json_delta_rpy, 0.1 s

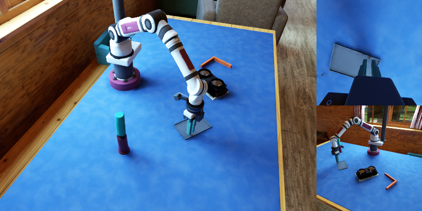R 424 -257 32, 0 0 -100, -45 -89 0, 12. Camera 486 -901 814, -22 67 -71, 95 31 0

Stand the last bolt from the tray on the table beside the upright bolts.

{"arm": {"position": {"x": 3.6, "y": -2.0, "z": -0.7}, "rotation": {"roll": 0.0, "pitch": 0.0, "yaw": -1.7}}}
